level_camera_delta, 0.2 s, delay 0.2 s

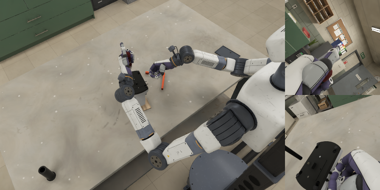R -5 946 780, -56 49 -67, -63 28 72, 0, tips 18 41 106, 19 52 107, 6 44 68, -10 42 60, -22 40 55. L -73 745 790, 68 -18 71, 73 12 -67, 0, tips 68 -94 79, 22 -39 77, 5 -37 73, -11 -34 70, -29 -44 74. Base. Camera 1165, -5 81 58, 100 6 0

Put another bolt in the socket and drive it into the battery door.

R500500500500500500501t500501499i500499499m500500499r500500499l500500500 L500514500499500501500t496498501i500501496m500498495r500499496l500500498 B500500500
